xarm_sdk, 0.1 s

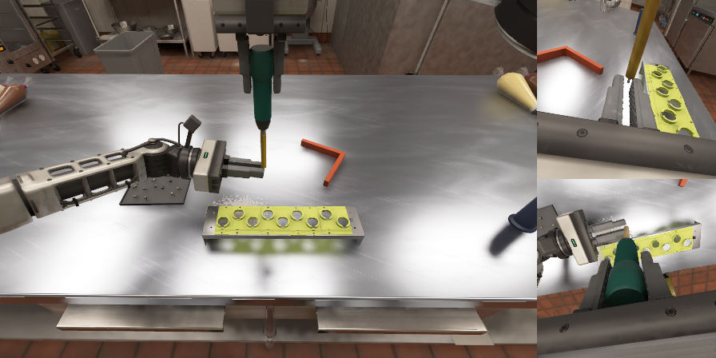R 484 10 280, 1 0 -100, 0 -100 0, 34. L 486 22 99, 0 -99 -13, -100 0 0, 9. Base. Head 0 45. Camera 122 0 434, 71 0 -71, 0 -100 0
right.set_servo_cartesian([483.6, 10.3, 280.3, 179.9, -0.6, 0.0])
right.set_gripper_position(264)
left.set_servo_cartesian([485.5, 21.7, 98.5, 179.7, -82.4, -90.0])
left.set_gripper_position(68)
base.move(0.0, 0.0, 0.0)
head.move(0.1, 44.9)

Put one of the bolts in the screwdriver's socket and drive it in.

right.set_servo_cartesian([483.6, 10.3, 286.3, 180.0, -0.7, -0.1])
right.set_gripper_position(190)
left.set_servo_cartesian([483.5, 31.6, 97.6, 179.7, -81.9, -90.0])
left.set_gripper_position(73)
base.move(0.1, 0.0, 0.0)
